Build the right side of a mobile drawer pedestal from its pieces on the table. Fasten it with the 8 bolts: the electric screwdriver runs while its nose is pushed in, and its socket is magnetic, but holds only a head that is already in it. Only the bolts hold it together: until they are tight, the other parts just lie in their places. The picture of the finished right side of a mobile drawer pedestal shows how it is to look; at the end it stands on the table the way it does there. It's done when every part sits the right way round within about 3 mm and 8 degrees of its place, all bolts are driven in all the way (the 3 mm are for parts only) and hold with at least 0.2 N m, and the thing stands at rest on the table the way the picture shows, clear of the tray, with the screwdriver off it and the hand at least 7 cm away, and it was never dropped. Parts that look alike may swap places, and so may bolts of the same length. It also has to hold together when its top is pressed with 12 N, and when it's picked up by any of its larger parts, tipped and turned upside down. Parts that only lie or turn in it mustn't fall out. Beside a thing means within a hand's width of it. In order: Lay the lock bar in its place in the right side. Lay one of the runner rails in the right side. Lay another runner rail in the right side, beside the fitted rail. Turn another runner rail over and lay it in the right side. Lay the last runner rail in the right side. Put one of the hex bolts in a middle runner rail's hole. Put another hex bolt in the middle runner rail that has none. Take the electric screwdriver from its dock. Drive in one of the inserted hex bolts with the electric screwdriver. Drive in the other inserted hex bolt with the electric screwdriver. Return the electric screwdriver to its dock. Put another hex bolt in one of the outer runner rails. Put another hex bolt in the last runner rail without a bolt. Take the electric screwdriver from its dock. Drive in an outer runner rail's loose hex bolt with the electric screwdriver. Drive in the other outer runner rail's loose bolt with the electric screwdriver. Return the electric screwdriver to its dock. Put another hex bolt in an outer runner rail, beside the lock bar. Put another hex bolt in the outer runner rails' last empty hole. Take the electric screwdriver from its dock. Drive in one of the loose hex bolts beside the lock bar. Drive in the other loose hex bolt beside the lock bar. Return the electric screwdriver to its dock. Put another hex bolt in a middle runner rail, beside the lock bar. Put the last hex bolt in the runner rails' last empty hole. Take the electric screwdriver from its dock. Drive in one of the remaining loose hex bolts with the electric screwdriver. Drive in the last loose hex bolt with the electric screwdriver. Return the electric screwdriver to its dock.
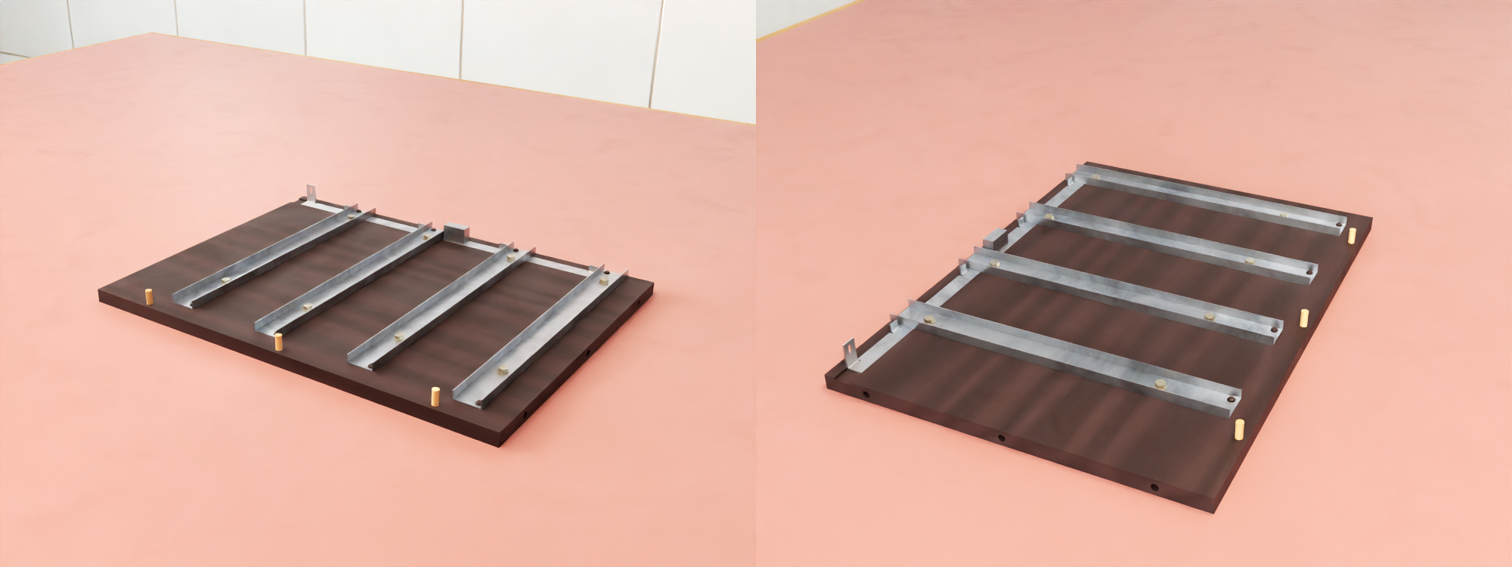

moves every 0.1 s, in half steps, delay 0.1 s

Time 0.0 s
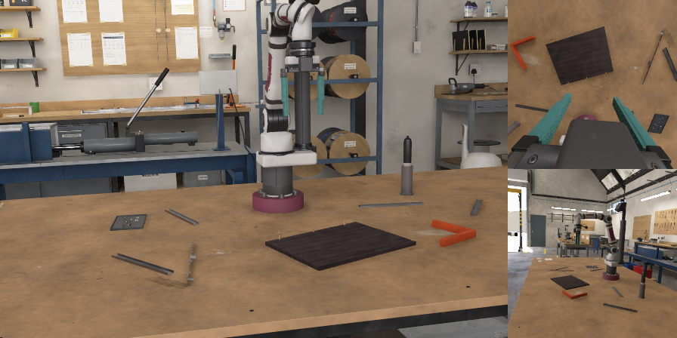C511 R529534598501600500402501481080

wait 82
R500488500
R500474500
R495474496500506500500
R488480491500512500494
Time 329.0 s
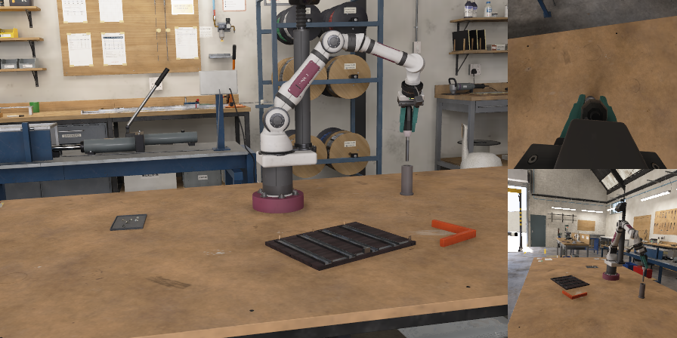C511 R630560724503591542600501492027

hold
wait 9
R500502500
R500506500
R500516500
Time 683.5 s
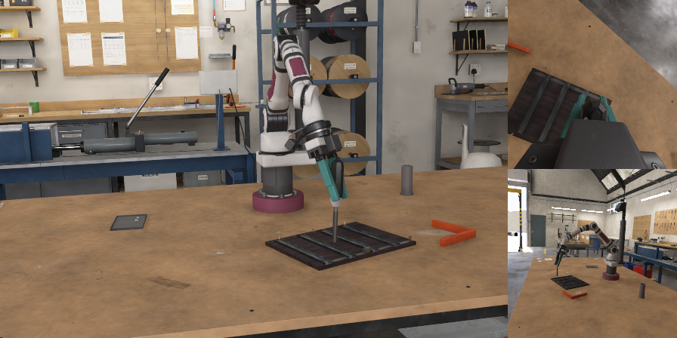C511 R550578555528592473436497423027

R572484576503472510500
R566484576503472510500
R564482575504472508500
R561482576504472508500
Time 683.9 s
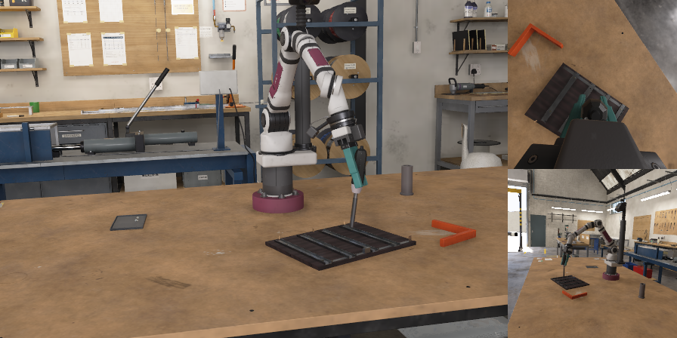C511 R565575572526594479454493412027

R558484575504472508500
R553486575506472507500
R549486574506472507500
R548484573504472506500
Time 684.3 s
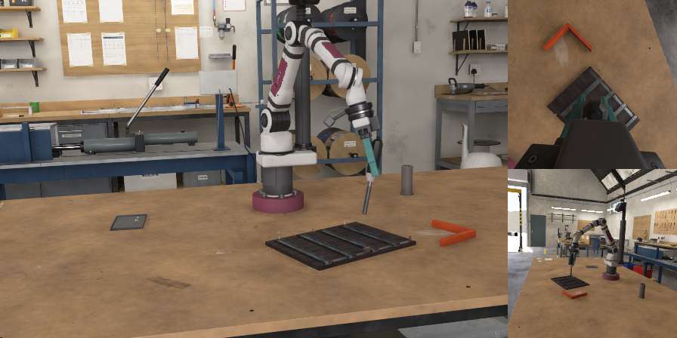C511 R577571589524596486473493404027

R546486572504472506500
R544486572504472506500
R542486571505472504500
R540486570505472504500
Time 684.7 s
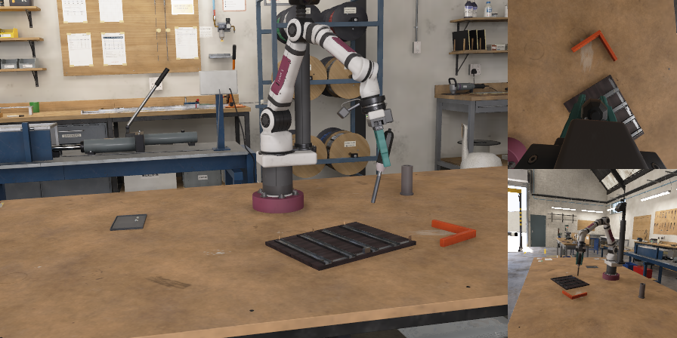C511 R586568605521598493494494400027

R538486570505472504500
R536488569506472502500
R535488566506472502500
R535488566506472502500
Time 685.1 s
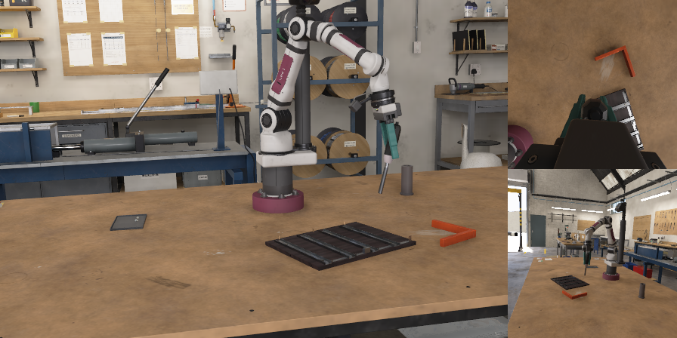C511 R594566620519598500514497401027

R533490568506470502500
R531490567506470502500
R531490565506472500500
R531490565506472500500
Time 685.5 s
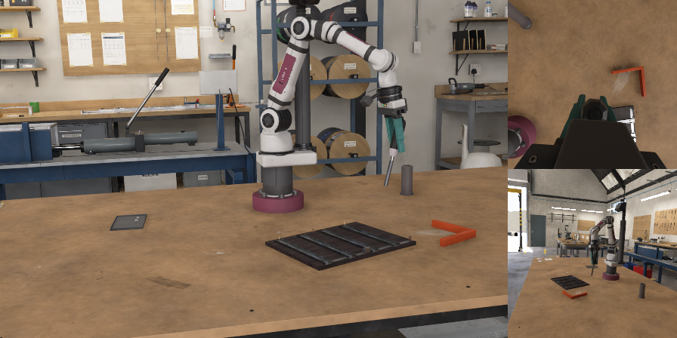C511 R601564635516598506535500406027

R531490567506472500500
R531490567506472500500
R529492564507472498500
R529492566507472498500
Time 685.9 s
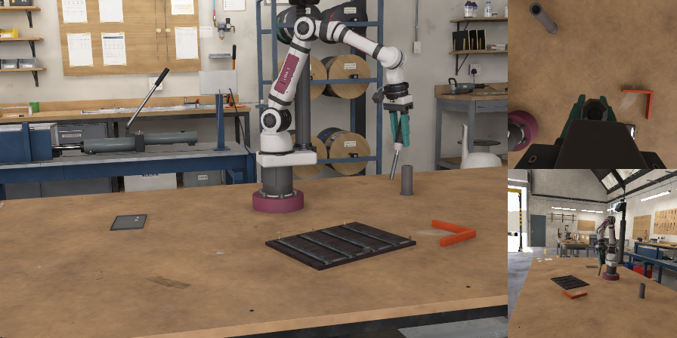C511 R608562651513598514556504417027

R529492566507472498500
R529492566507472498500
R528492568508472496500
R528494568508472496500
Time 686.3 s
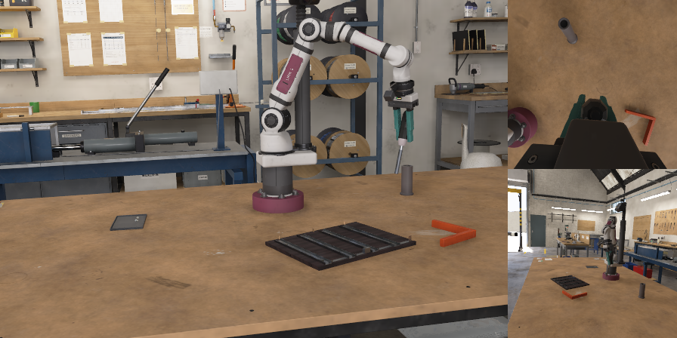C511 R614560666511597521572507431027

R527494570508472496500
R527494572508472495500
R527494572508472495500
R526496574508474495500
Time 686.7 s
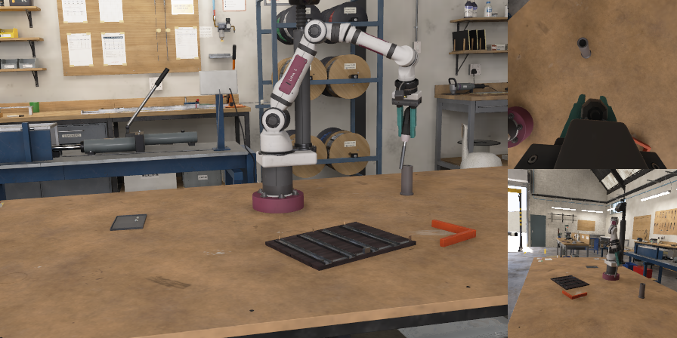C511 R619559680508596527584508446027

R525496576508474495500
R526494578508472495500
R526496580509472493500
R525498582509474493500
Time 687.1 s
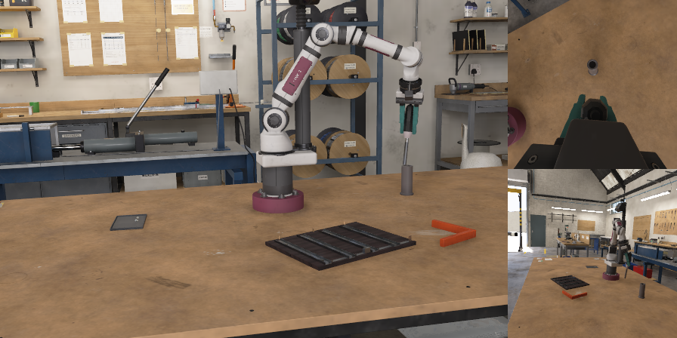C511 R624558697505594533593507465027

R523496583509474493500
R522498585510474491500
R521498587510474491500
R516504572507480492500
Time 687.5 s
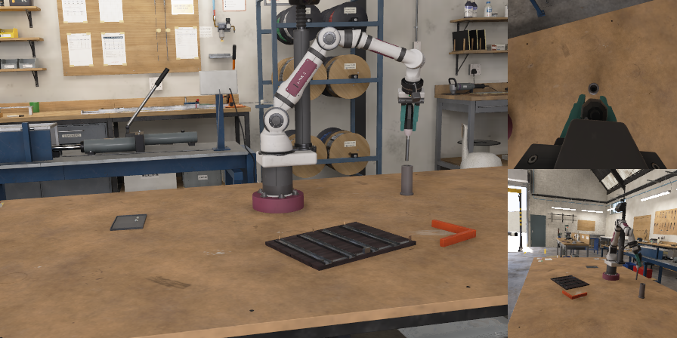C511 R628558716503592539599504484027

R509512544506488496500
R504512518
hold
R500502500
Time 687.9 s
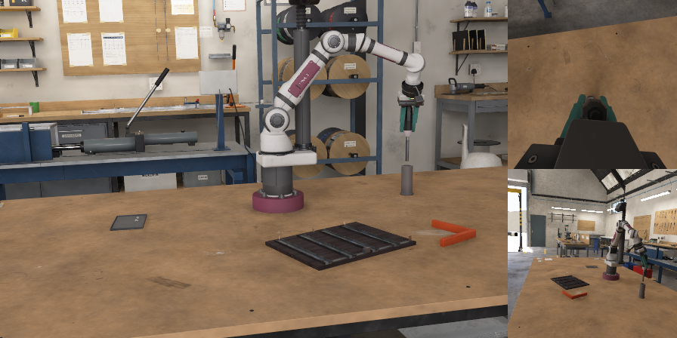C511 R630560724502590543600502492027

hold
hold
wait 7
R500502500
R500506500
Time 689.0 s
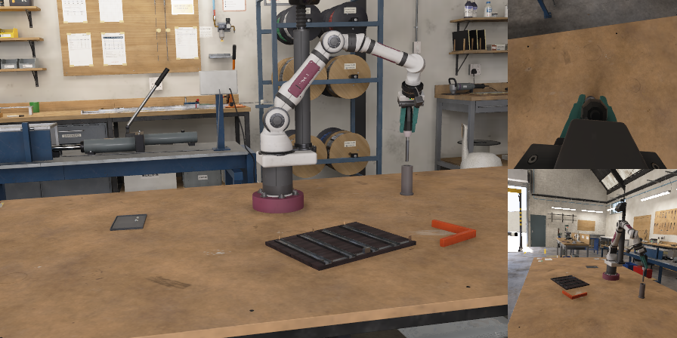C511 R630561724502590543600501492027

R500516500
R500528500
R500538500
R500546500
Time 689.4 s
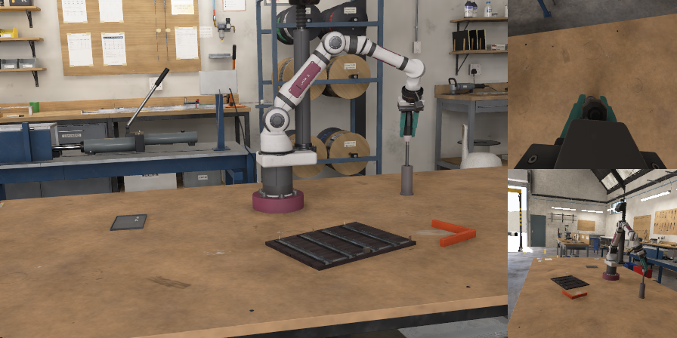C511 R630565724502590543600502492027

R500554500
R500560500
R500558500
R500552500
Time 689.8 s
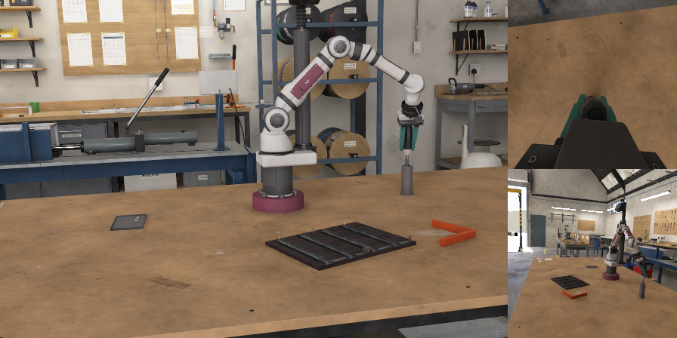C511 R630578724502590543600502492027

R501544498
R501532498
R500520500501500498500
R500512500
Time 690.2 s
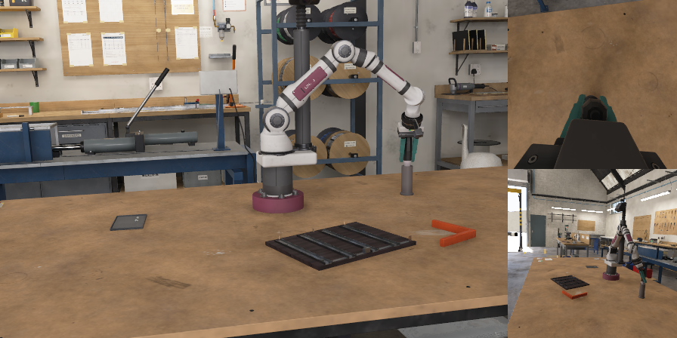C511 R630587724503590543600501492027

R498504499
hold
R500500500
hold
hold
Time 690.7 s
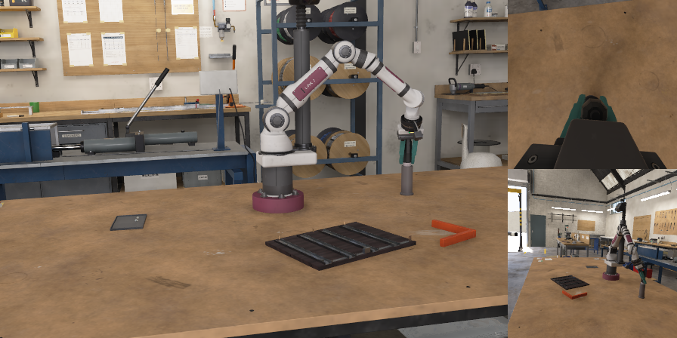C511 R630588724503590543600501492027

hold
R500500500500500500527
hold
hold
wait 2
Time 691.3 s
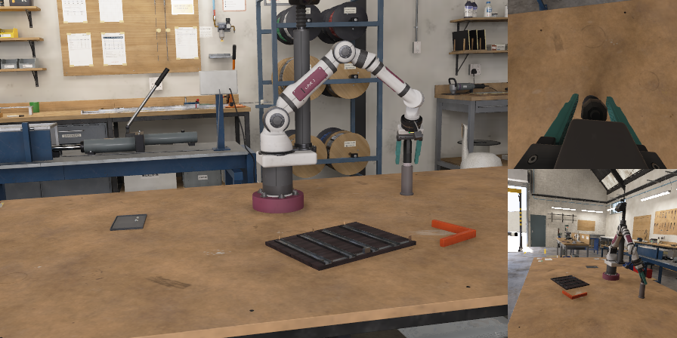C511 R630588724503590543600501492054

hold
R499496497
R498490493
R500480483
R498466471
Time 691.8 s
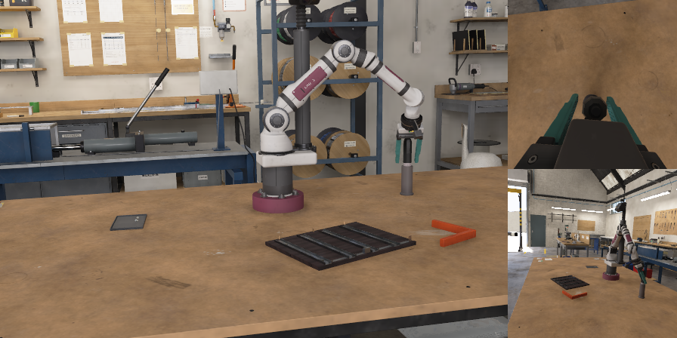C511 R630586722503590543600501492054

R496456464
R495454462
R497458467
R498472476
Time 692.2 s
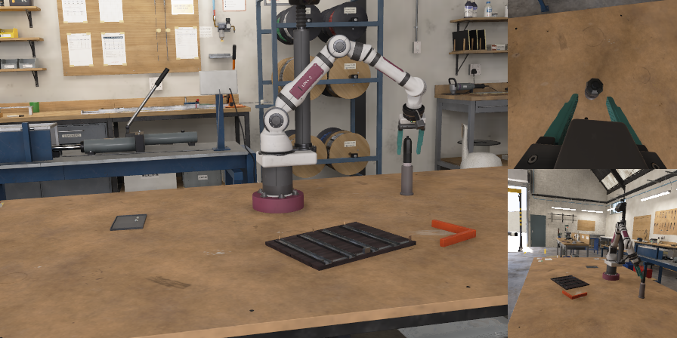C511 R629576714503590543600500492054

R499486487
R500494496
hold
R500500500
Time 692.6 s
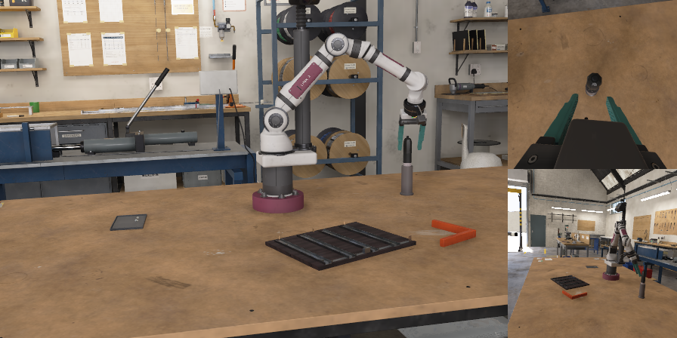C511 R629574713503590543600501492054

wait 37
R500496500
R501480498
R501464492499504502500
R500464472500514506500
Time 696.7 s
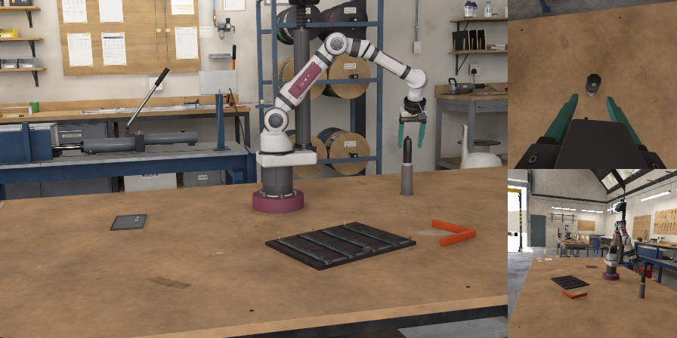C511 R629571712503590543600501491054

R497476450500524513503
R496490430500534517500
R493500421499540519495
R491504416499544519500
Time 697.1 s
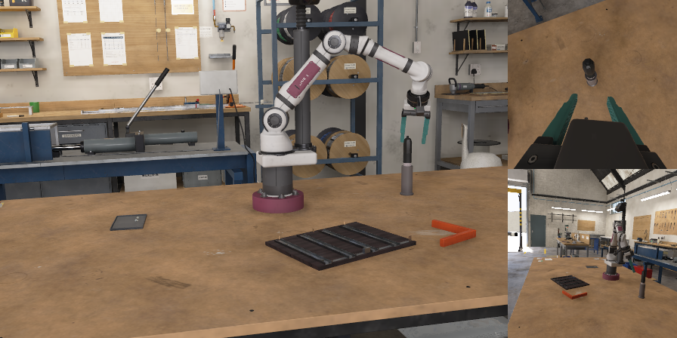C511 R629567700503591542595511471057

R489506415499544519493
R482508416499542519500
R478510421497542518500
R475508424497544520500
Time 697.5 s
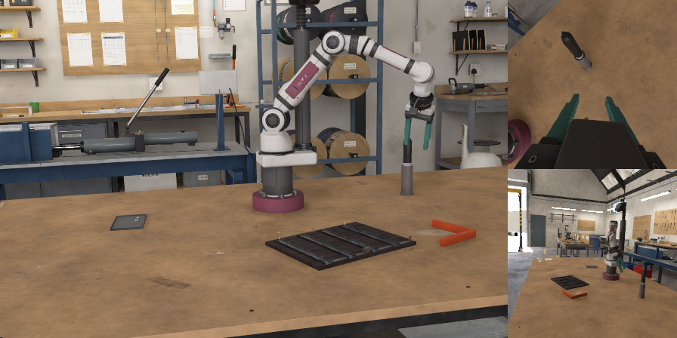C511 R626568681504591541578523442050

R475506424499544521500
R472504426499544519503
R468506426497542518496
R465506427497542518500
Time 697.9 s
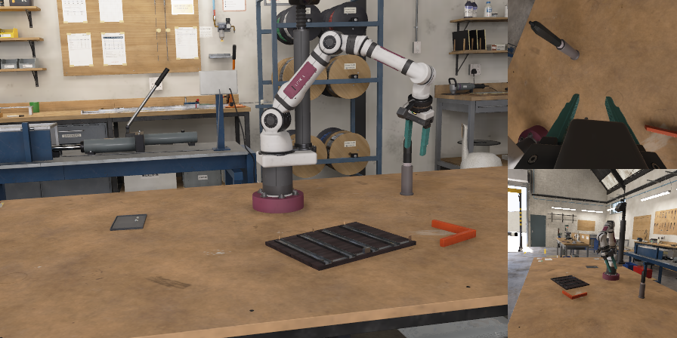C511 R620570662504592539548532418052

R465506427499544519500
R462508430499544519500
R459508433499544519500
R455508436500544517500
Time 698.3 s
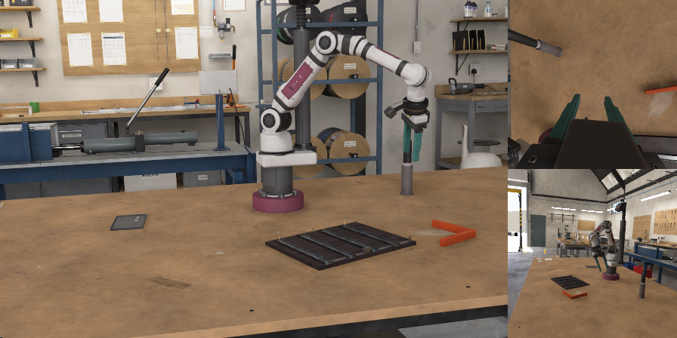C511 R613571648505592538518537409046

R455508438498542516497
R455508436497542518500
R455506438499544519500
R451508441500544517500
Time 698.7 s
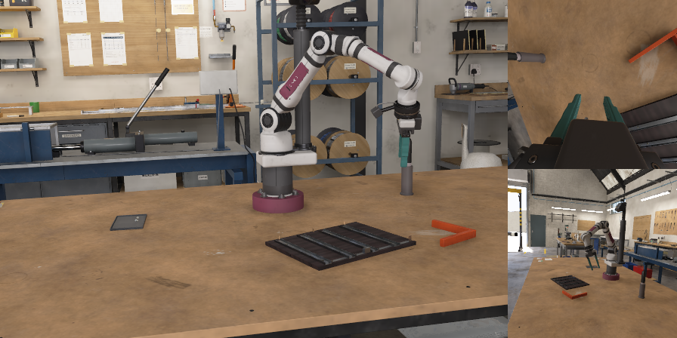C511 R601573632505593536478536410043

R448510444498544516500
R446510444498544516500
R446510444500544517497
R444510449500542517500
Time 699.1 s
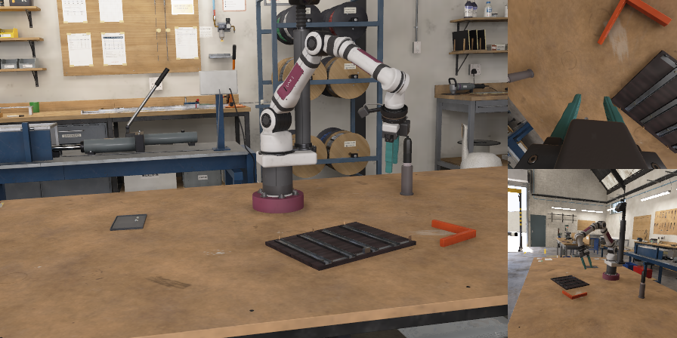C511 R591574621506594535449533420043

R443510453500544517496
R442508455500544517500
R442508455500544517500
R439508458498544516500
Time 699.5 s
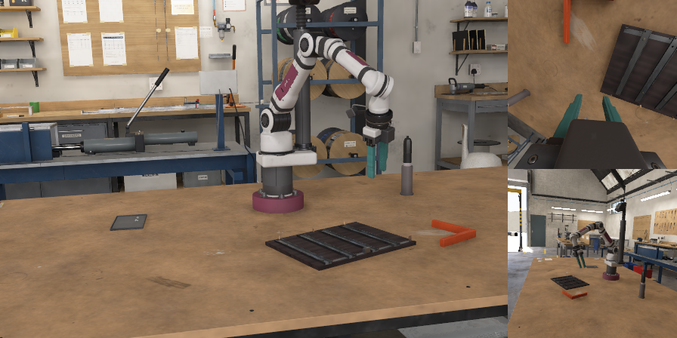C511 R578576610506594533422525443039

R437508462498544516497
R439508464501544515500
R438508466501542515500
R435508469499542515500
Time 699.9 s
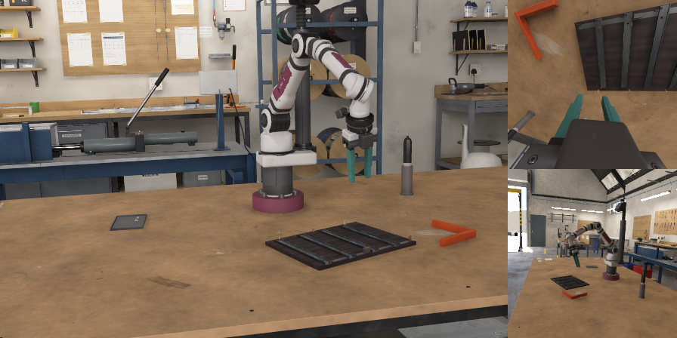C511 R564578602507595532405516473036

R434508471499544515500
R432508470501544515500
R429510472501544515497
R428510475501544515500
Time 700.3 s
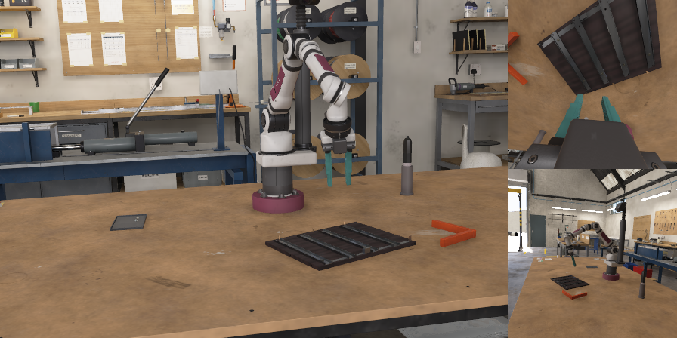C511 R549580595507595530400505506036

R429510480501544515506
R430510482501544515500
R431510485499544515500
R430510487499544515500
